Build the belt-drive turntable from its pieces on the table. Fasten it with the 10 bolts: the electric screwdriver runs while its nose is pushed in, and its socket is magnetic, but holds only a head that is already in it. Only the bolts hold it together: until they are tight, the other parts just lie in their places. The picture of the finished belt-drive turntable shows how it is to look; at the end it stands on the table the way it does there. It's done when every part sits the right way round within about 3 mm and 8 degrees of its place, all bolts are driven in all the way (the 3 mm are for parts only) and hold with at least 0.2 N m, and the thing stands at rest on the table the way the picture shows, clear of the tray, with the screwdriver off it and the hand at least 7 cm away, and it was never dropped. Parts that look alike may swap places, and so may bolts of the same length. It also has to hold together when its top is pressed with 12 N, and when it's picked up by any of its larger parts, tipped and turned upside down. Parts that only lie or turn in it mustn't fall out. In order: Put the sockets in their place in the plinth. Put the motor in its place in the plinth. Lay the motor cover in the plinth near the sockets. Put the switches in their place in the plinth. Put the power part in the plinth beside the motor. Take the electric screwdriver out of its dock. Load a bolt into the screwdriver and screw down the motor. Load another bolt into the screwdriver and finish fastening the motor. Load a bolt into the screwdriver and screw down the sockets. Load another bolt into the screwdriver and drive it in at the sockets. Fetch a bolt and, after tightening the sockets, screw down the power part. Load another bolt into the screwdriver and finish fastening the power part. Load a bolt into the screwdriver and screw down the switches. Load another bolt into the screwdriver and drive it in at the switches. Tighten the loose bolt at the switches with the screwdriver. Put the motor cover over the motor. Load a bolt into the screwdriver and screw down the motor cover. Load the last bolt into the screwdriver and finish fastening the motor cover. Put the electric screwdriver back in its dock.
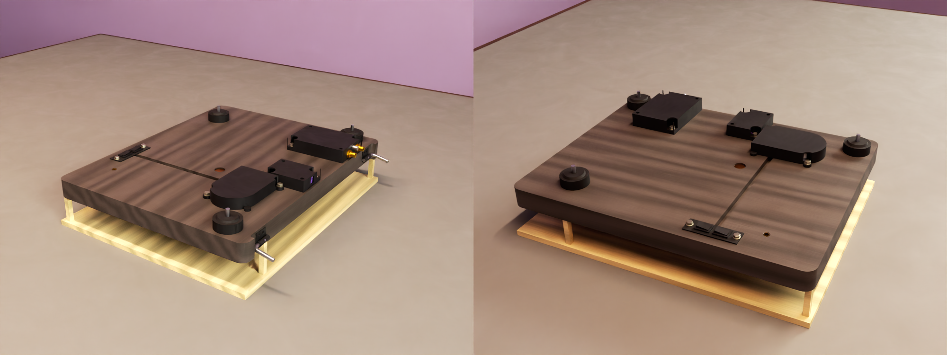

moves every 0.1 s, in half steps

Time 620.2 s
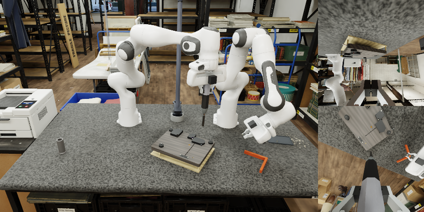C526 R558608514501600496592500540032e465569592 L615679527417555498502500400002e634559602

L399482477500518532500
R500498500 L397480479501518530500
L399478481501518530500
L399478481503518530500
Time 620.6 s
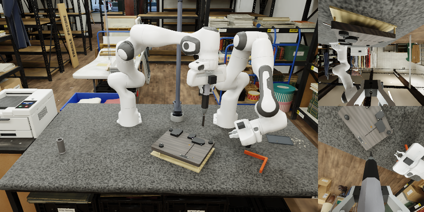C526 R558608514502600496592500540032e465569592 L594675522408537511488500401002e634563593

L399480479505518530500
L399480477505516530500
L399482477505514528500e505540444
L405482480505512524500
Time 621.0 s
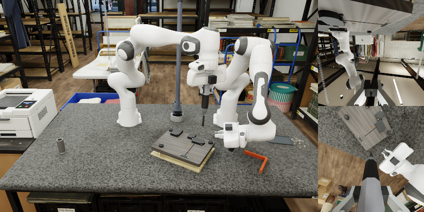C526 R558608514502600496592500540032e465569592 L573671518405518524476501403002e635570582

L413482484503508518500
L431486485500504510500
L449494486
L475498489
